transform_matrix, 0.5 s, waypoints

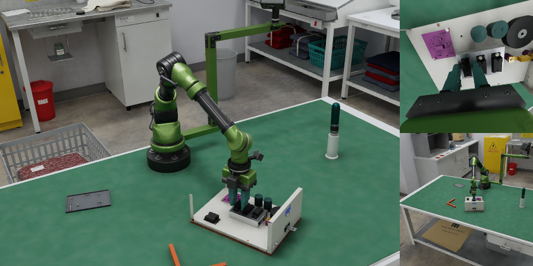R 436 46 58, -1 0 -100, 90 45 -1, 30. Camera 1417 -569 905, -79 40 -46, 47 88 -4
matrix: -0.446 0.895 -0.008 0.436 0.895 0.446 -0.003 0.046 0.001 -0.009 -1.000 0.058; gripper: 0.030

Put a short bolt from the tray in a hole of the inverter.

matrix: -0.446 0.895 0.002 0.437 0.895 0.446 0.004 0.046 0.002 0.003 -1.000 0.085; gripper: 0.026
